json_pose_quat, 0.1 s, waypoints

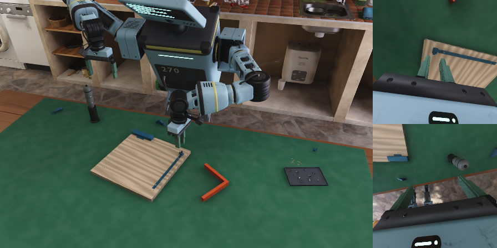R 361 -286 277, 0 0 -100, 0 -100 0, 110. L 506 117 77, 1 0 -100, 97 -23 1, 24. Base. Camera 1397 412 889, -76 -23 -60, -28 96 -1
{"right": {"position": [0.361, -0.286, 0.277], "rotation": [0.001, -1.000, 0.000, -0.001], "gripper": 0.110}, "left": {"position": [0.506, 0.117, 0.077], "rotation": [0.004, 0.784, 0.621, 0.001], "gripper": 0.024}, "base": [0.000, 0.000, 0.000]}

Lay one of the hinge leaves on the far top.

{"left": {"position": [0.504, 0.116, 0.082], "rotation": [0.001, 0.786, 0.619, 0.002]}}
